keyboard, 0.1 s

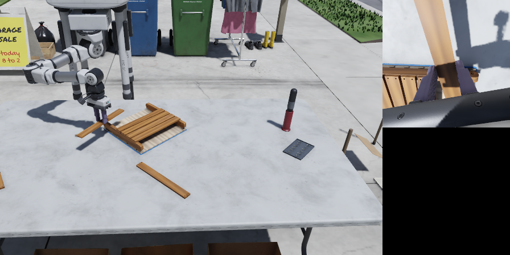R -414 856 1373, 3 100 -3, -87 4 49, 32. Base. Camera 1727, 1 54 84, 100 -2 0

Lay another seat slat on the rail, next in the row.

> d17 f1 w16 e2 x12
